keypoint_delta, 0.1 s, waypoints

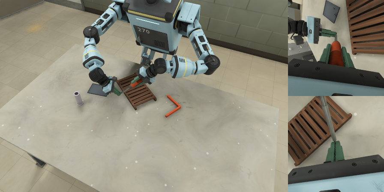R -171 1034 898, 56 83 -1, -1 0 -100, 2. L -54 934 896, -71 70 1, 70 71 -2, 30. Base. Camera 1118, 0 76 65, 100 0 0

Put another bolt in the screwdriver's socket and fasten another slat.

R500499500501500496501500505 L493503500482481501522523499 B500500500
